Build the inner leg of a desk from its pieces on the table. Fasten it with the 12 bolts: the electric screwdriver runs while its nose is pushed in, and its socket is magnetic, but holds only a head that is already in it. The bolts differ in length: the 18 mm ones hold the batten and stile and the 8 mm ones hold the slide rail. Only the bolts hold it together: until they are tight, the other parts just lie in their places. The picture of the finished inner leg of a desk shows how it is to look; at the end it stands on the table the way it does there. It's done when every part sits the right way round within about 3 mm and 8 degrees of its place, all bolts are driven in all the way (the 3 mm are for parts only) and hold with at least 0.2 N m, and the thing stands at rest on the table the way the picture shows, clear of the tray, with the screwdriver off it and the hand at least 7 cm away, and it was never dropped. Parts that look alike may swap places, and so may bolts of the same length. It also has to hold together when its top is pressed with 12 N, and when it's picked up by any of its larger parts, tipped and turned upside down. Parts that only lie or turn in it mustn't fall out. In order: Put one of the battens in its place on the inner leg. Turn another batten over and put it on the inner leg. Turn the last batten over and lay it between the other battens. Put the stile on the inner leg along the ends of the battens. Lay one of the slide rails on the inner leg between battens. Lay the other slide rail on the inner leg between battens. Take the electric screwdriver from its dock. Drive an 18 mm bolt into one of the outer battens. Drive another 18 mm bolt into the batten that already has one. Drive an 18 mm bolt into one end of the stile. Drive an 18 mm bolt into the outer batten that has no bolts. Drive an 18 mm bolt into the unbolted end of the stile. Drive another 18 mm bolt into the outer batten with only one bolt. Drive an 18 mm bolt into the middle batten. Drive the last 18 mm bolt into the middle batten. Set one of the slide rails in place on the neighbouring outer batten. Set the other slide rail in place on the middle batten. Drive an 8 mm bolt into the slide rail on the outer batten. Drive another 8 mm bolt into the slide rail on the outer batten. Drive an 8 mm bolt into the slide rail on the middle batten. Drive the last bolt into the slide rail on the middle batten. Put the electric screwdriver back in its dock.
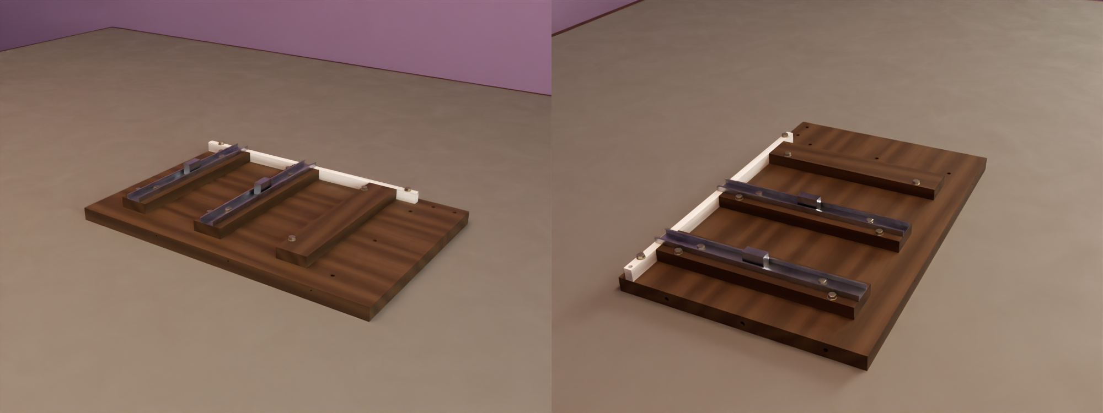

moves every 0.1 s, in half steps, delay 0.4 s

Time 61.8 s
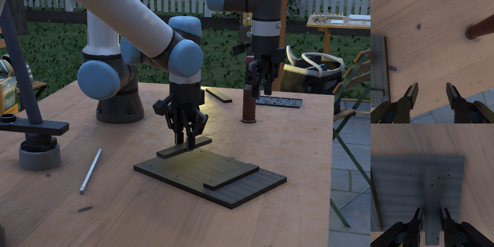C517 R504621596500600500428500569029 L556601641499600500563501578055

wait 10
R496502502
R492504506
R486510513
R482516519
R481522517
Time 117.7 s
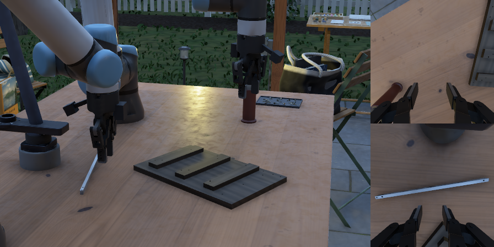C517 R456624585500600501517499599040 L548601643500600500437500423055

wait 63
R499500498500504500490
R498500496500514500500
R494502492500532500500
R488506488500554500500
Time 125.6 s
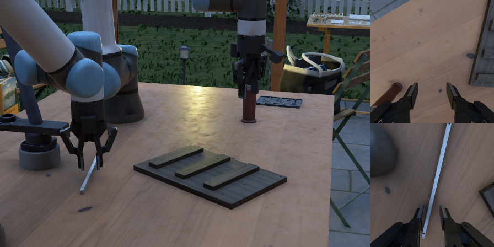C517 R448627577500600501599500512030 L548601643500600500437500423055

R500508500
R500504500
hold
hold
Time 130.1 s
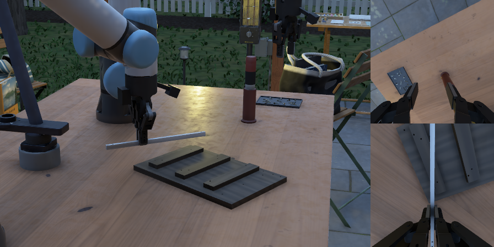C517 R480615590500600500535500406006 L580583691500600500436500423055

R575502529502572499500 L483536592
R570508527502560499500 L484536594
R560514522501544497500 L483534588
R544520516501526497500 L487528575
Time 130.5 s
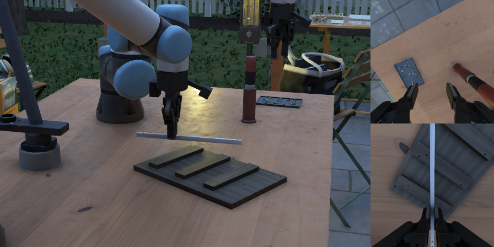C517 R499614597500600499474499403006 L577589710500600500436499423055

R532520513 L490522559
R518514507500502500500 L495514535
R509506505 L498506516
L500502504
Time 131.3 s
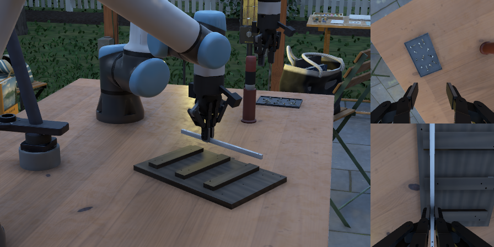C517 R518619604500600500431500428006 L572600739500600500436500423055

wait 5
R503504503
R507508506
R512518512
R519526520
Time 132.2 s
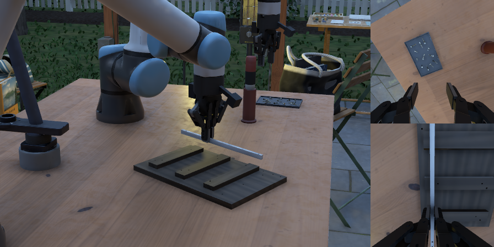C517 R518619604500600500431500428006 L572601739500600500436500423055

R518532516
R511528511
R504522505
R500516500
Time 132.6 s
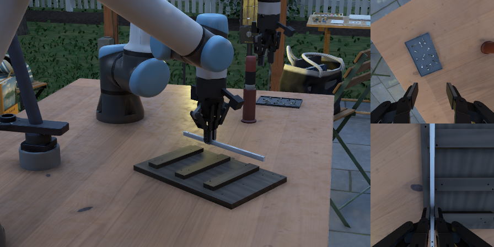C517 R520622606500600500431500428006 L572600739500600500436500423055

R497508499
R497502499
R499500498
hold
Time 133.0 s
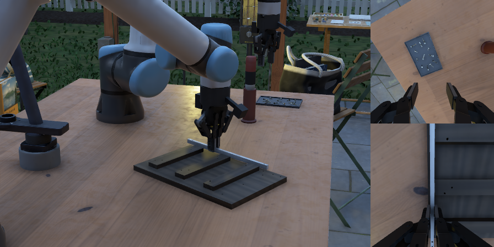C517 R523627608500600500431500428006 L572600739500600500436500423055

hold
hold
hold
hold
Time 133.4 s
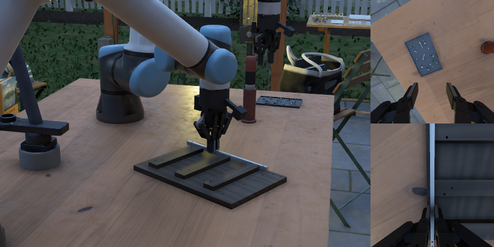C517 R522628608500600500431500428006 L572601739500600500436500423055

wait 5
R500502500
R500504500
R500506500
R501506502
hold
hold
hold
hold
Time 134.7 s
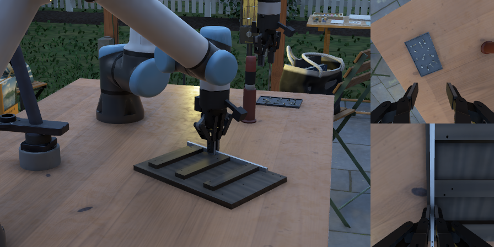C517 R522629608500600500431500428006 L572600739500600500436500423055

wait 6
R500502500501500502514
hold
hold
R500500500
hold
hold
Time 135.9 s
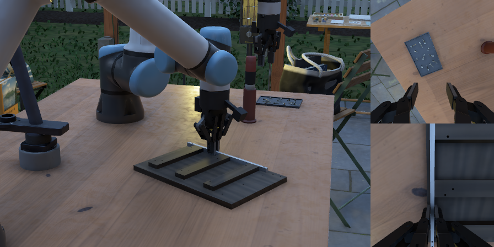C517 R522629608500600499431500428009 L572600739500600500436500423055

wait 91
R500494500
R499486498
R498472496
R499462492500500500528
R499458478500496500500
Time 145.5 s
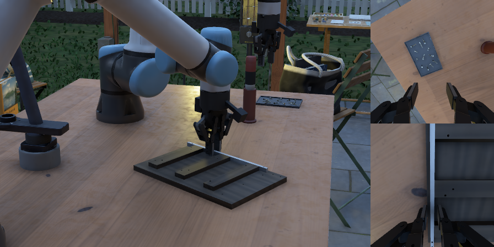C517 R522629608499600500431499428020 L572600739500600500436500423055

R500462459500492500500
R498476435500490500500
R497490416500486500500
R497498406500484500500
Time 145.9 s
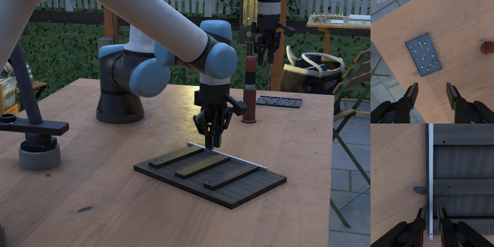C517 R522624607500600500431500428031 L572601739500600500436500423055

R498500403498484501500
R497500401498484501500
R496500399498482501500
R495502402498482501500
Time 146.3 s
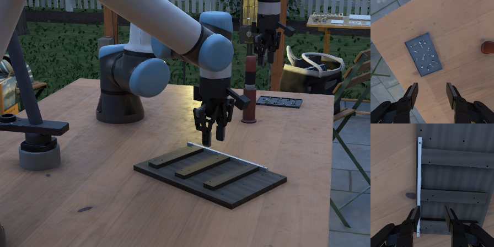C517 R522618594500600500437500423048 L572601739500600500436500423055

R497502401498484501500
R495500398500484500500
R494500394500482500500
R495500398498482501500
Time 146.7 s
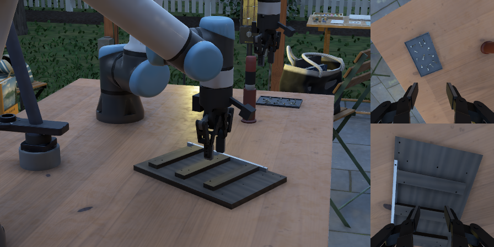C517 R521618572500600500447500415048 L572601739500600500436500423055

R497500401498484501500
R496498404498484501500
R494496400498484501500
R493500398498482501500
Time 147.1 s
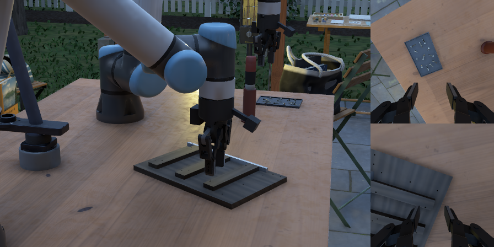C517 R520618550500600501459501409048 L572601739500600500436500423055

R496502399497482499500
R498504399497484499500
R498502399498484501500
R497502397498484501500
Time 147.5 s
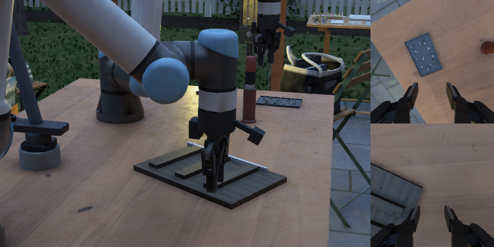C517 R519618529500600501471501404048 L572601739500600500436500423055

R495500398498484501500
R496498399498482501500
R497498397498482501500
R499500400498484501500
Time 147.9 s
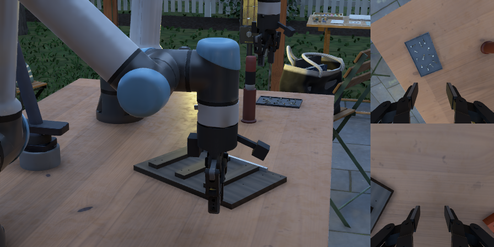C517 R519619507501600501484501401048 L572601739500600500436500423055

R500502404498484501500
R499502400497482499500
R497500401497484499500
R498498399498484501500
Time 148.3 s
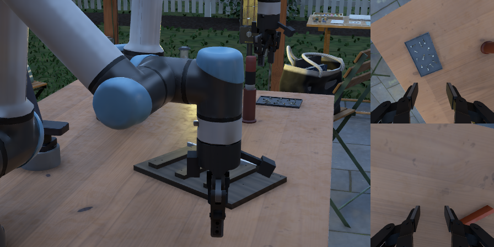C517 R518618484500600501497501400048 L572601739500600500436500423055

R497498397498484501500
R496500399498484501500
R493502398498482501500
R495500398499482498500
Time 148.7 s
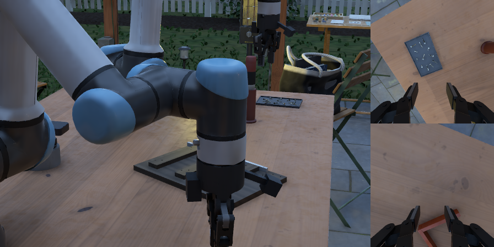C517 R518619463501600501510501400048 L572601739500600500436500423055

R497500397499484498500
R498502399498484501500
R496504399498482501500
R495502402498484501500
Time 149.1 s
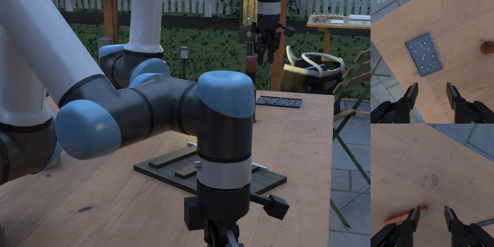C517 R517619440500600501522501403048 L572601739500600500436500423055

R494500400498484501500
R495500402499484498500
R496502404499484498500
R496502419498486501500
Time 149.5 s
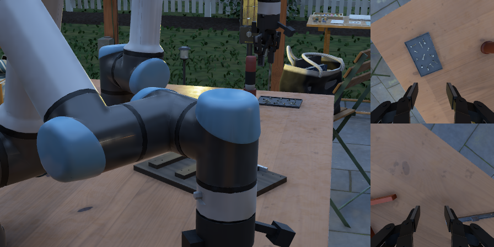C517 R516619418500600501535501406048 L572600739500600500436500423055

R498500434498488501500
R500498459
R500500480499498498500
R502500495
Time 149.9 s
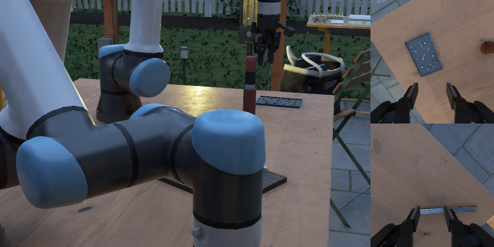C517 R515619397501600501546501411048 L572600739500600500436500423055

hold
hold
hold
R500500500
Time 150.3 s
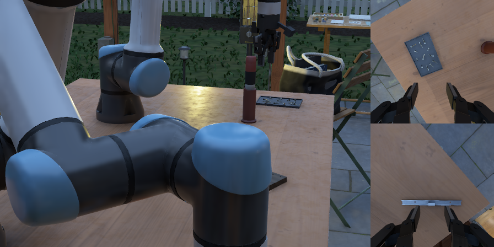C517 R515619387501600501551500414048 L572600739500600500436500423055

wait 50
R498502501500500500482
R497510499
R492520497
R484536494
R482544493500502500500
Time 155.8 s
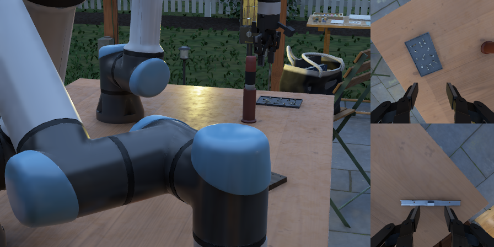C517 R515619386501600500551500414048 L572600739500600500436500423055

R488542497
R496530500
R500520500498500501500
R500510500
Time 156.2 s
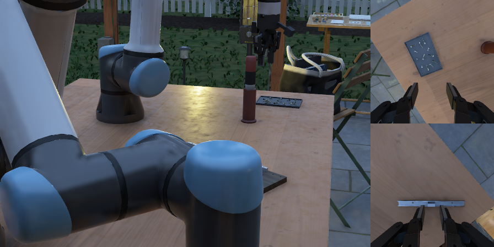C517 R513625386501600501551500414030 L572600739500600500436500423055

hold
hold
hold
hold
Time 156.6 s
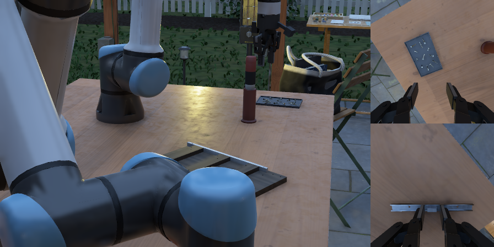C517 R512631385500600500551500414030 L572600739500600500436500423055

hold
hold
hold
hold
R500500500500500500477
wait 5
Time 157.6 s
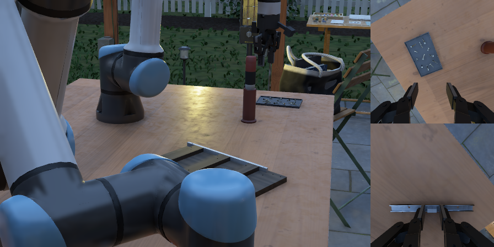C517 R512631385500600500551500414018 L572600739500600500436500423055

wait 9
R500498500
R500492500
R500478500
R498464501
R497452508500502500500
R498448520500504500500
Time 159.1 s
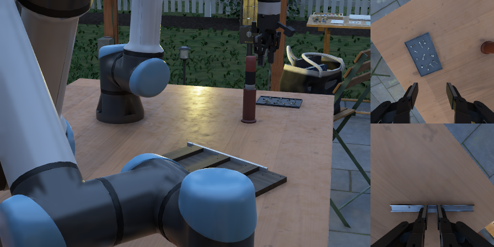C517 R512631385500600500551500414017 L572600739500600500436500423055

R499458544500508500500
R500472565501512502500
R499486583503516501500
R497494595502518499500
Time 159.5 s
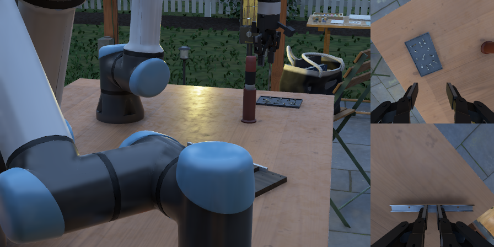C517 R511622387501600500550499413017 L572600739500600500436500423055

R496498602500518500500
R497500604501518502500
R497500604503520501500
R495500600502520499500
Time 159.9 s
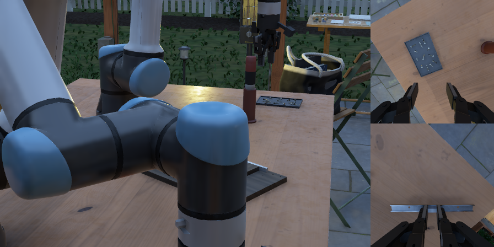C517 R511617402501600500541500409017 L572600739500600500436500423055

R495498600500520500500
R496498602501518502500
R499498605503518501500
R501498604502520499500
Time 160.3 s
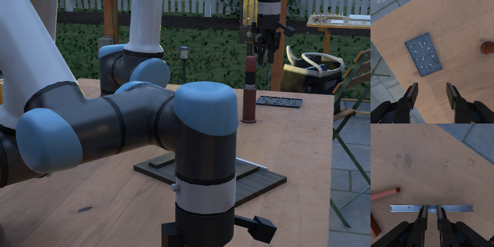C517 R510617424501600500527500404017 L572601739500600500436500423055

R498498603502520499500
R496498602502518499500
R495498600502518499500
R494494603502520499500
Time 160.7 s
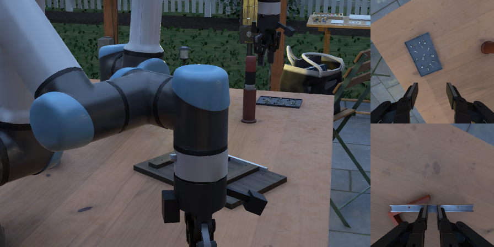C517 R509617447500600500513500401017 L572601739500600500436500423055

R494494603501520502500
R496498602503518501500
R497500599503518501500
R499496600502520499500
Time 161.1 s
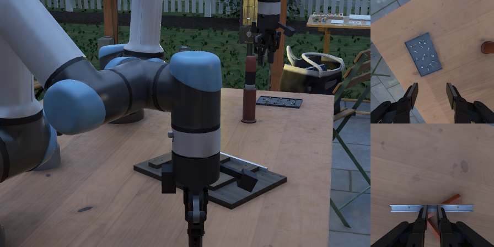C517 R508616469501600500498500400017 L572601739500600500436500423055

R499496598502518499500
R499498600502518499500
R500498602502520499500
R500498602502520499500
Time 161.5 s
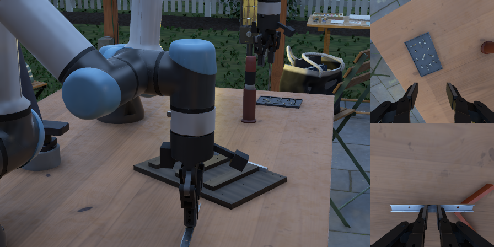C517 R507616491500600499483499401017 L572601739500600500436500423055

R498498601503518501500
R496498597503518501500
R497496599502518499500
R498498601502518499500
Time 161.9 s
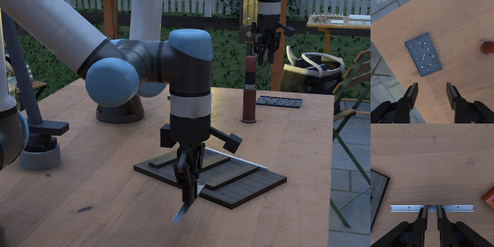C517 R506615513501600499469499405017 L572600739500600500436500423055

R498498603502520499500
R497496604502520499500
R498496603502518499500
R499498605503518501500
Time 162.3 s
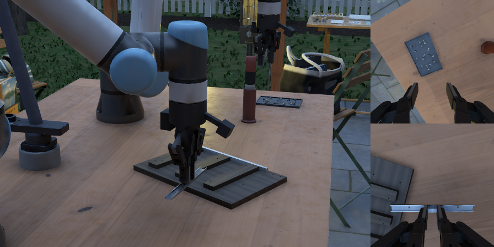C517 R505614535500600499456499410017 L572600739500600500436500423055

R498502603503520501500
R498502601504518498500
R499506594502516499500
R500510582502512499500
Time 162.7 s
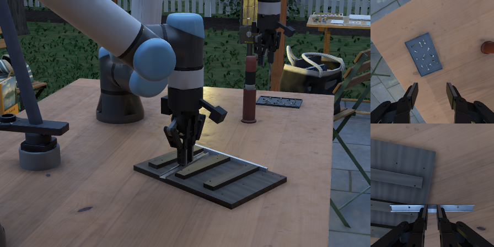C517 R504614558500600499443499418017 L572600739500600500436500423055

R502518565502508499500
R502520545502504499500
R501518528
R500510515
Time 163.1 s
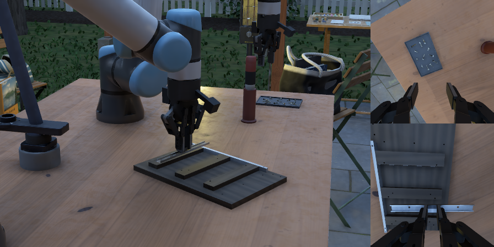C517 R503615579500600499433499426017 L572600739500600500436500423055

R501504506
hold
hold
hold
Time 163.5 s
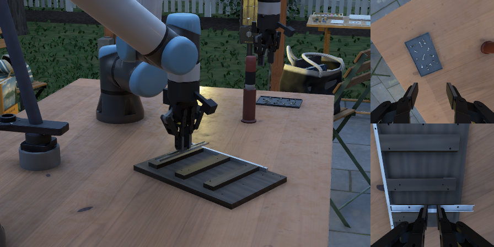C517 R503619588500600499431500428017 L572600739500600500436500423055

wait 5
R500502500
R500506500
R500512500
R500522500
R500530500
